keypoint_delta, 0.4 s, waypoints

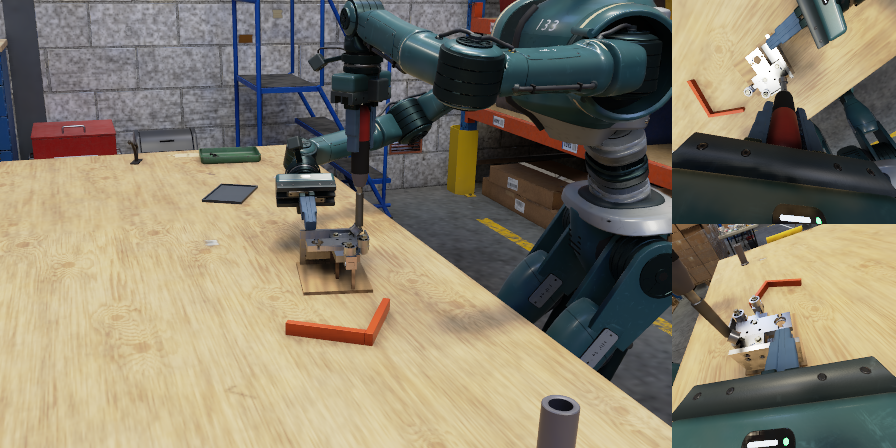R -41 422 1310, 13 37 -92, -99 0 -14, 0. L 45 273 1293, 0 100 0, 62 1 78, 31. Base. Camera 1267, 0 31 95, 100 -1 0

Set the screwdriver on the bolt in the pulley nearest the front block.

R500503500500502501500502501 L498501502482500475521500524
